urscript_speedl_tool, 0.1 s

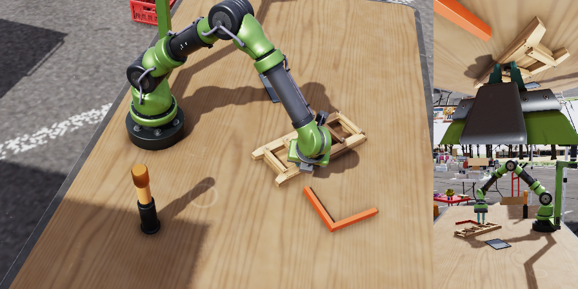R 243 846 706, 12 88 46, -97 1 23, 22. Camera 888, 1 74 67, 100 -1 0

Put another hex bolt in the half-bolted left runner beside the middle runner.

speedl(in_tool([0.000, 0.000, 0.000, 0.00, 0.00, 0.00]), a=5)
rq_move(195)
